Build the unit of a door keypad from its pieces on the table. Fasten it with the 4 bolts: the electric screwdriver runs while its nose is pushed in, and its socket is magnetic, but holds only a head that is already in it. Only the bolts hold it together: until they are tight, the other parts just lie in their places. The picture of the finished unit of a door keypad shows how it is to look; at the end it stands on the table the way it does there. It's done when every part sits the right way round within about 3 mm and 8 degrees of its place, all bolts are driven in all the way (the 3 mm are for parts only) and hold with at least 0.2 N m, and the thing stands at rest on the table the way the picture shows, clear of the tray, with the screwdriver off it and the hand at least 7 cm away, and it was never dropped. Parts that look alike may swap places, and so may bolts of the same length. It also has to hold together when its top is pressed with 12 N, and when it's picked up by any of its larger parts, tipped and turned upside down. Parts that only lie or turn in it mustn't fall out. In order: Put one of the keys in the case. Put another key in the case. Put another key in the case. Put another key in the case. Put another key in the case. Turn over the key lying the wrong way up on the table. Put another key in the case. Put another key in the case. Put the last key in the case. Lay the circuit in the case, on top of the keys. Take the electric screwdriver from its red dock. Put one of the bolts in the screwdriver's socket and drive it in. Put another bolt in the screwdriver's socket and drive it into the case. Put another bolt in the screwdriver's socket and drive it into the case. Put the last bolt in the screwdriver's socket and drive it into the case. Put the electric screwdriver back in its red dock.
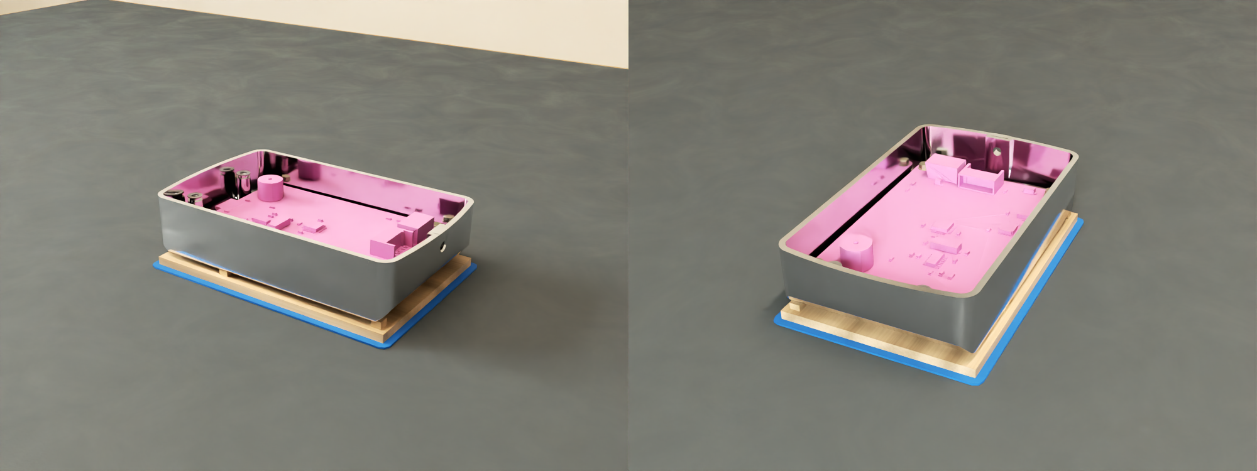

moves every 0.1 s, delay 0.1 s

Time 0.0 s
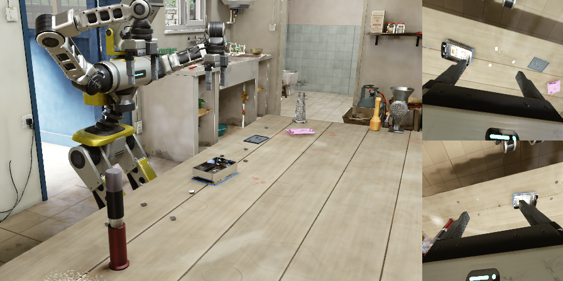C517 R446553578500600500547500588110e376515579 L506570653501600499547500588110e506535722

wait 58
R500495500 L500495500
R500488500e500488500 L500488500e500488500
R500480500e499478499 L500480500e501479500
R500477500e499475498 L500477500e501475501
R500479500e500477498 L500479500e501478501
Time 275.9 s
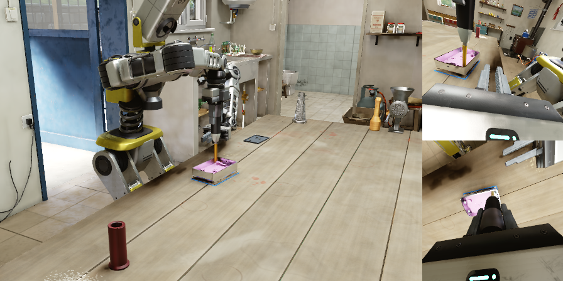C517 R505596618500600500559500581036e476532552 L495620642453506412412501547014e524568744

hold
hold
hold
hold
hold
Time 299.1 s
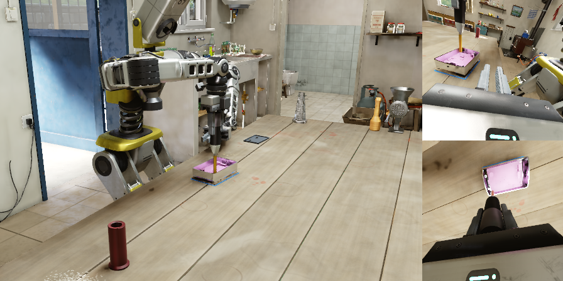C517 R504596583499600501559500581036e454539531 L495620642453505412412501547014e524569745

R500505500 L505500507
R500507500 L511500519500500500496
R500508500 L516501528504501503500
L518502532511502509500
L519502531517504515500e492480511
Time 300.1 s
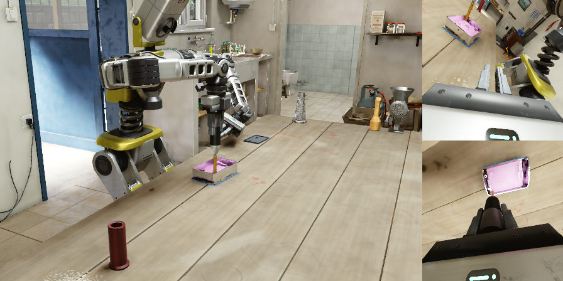C517 R504596583499600500559500581036e454539531 L509621666442524422423452542014e517557753

L516503522530493512495
L516503522530493512494
L516503522529492511500
L516504523529490510500
L516504521528487508500
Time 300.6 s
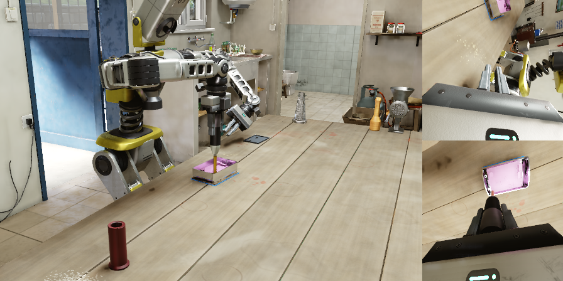C517 R504597583499600500559500581036e454539531 L518623678443550435435424498011e511553758

L516503520527483505500
L516503519526481503500
L516503519526481502500
L515503520526481503500
L515503520526480503503
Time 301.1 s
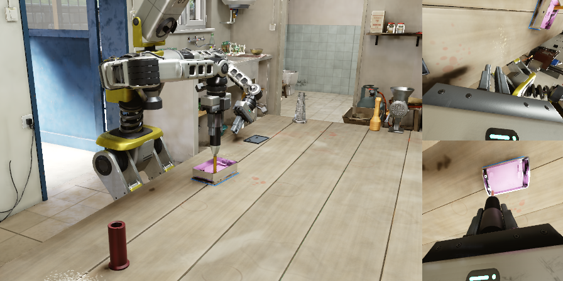C517 R504597583499600500559500581036e454539531 L527625690456575451451434443011e505551761

L517503522524478501500
L519502523521476497495e489502505
L520502525518475495500
L522502526517473494500
L521504525516473494500
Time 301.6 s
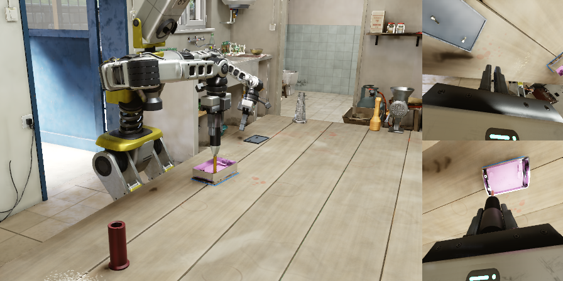C517 R504597583499600500559500581036e454540531 L537626702475592471485466407008e500551764

L519507523516474493500
L518513522516473493500
L517518521516473493500
L512521516513479495500
L507521510508487497500
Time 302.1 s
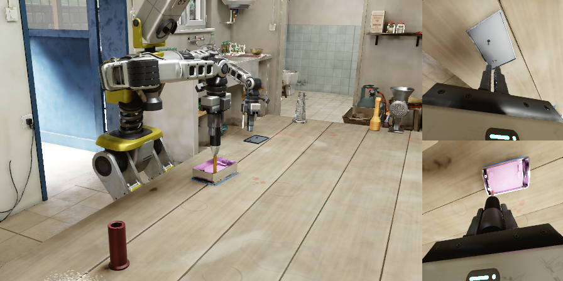C517 R504597583499600501559500581036e454540531 L548631715497600492531494405008e499550764

L503515504504494498500
L501506501502498499500
hold
L500500500
hold
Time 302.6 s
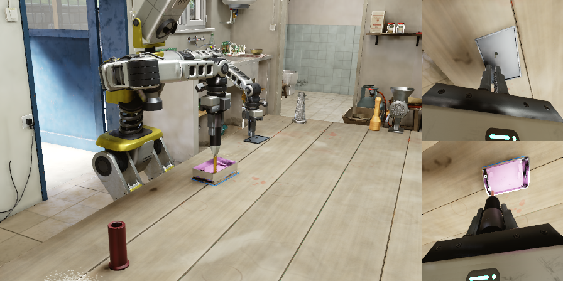C517 R504597583499600501559500581036e454540531 L549637718501600500543500410008e502551763

hold
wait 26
R500500500 L503501501500498500500
R500491500 L508503503500495500500
R500481500 L511505504500494500500
R500472500 L509506504500494500500
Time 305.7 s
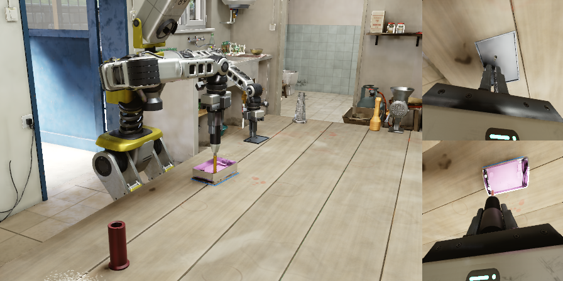C517 R504594583499600501559500581036e454539531 L552638718501600500547500412008e503551762

R499472500 L506507503500495500500
R500478500 L503507502
R501486500 L501506501
hold
R500498500 L500502500
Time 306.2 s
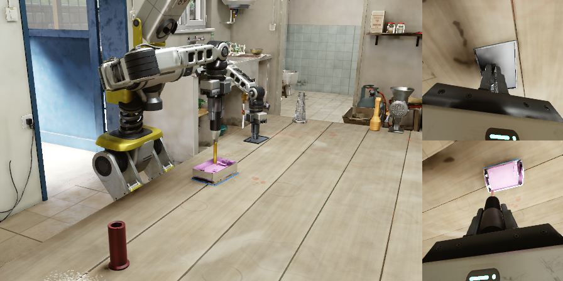C517 R504583583500600501559499581036e453534532 L554641720501600500552500414008e505552761

hold
hold
L500502500500500500497
hold
hold
hold
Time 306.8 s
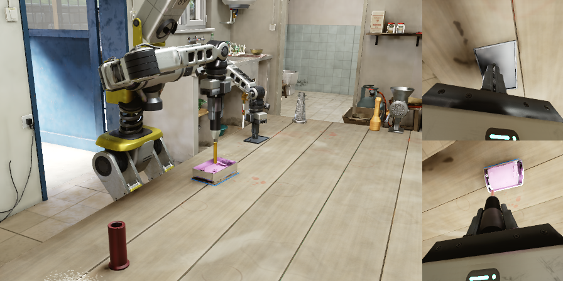C517 R504583583500600501559499581036e453534532 L554641720501600500552500414002e506552761

hold
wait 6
R499497508 L500494500
R497494521 L500480500
R495491533 L499465500
R494489540e521486518 L498456499
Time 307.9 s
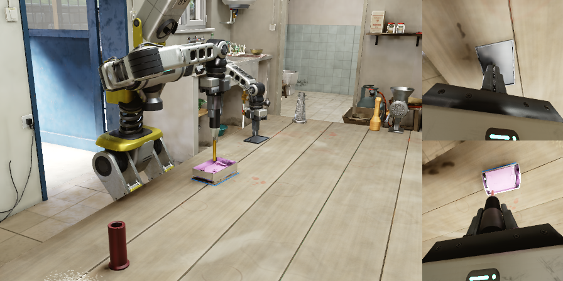C517 R503582589499600501559500581036e455533534 L554635719501600500552500415002e504551762

R494488542 L497456495497507502500
R493488543 L493463489491518505500
R493489543 L488471484487526507500
R493489542 L485477481485529507500
R493489542e519484530 L482484478485529507500
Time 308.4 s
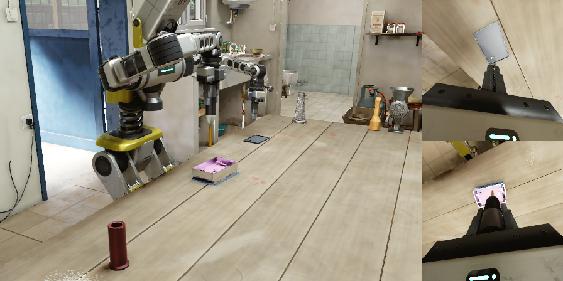C517 R500576613499600501559500581036e468526545 L550615714492599488526490404002e498550765

R493488543 L479491475486528507500
R494488542 L477495474485528507500
R494489542 L478498475484527506500
R495490538 L480499477482526504500
R495492531 L483498480479524501500
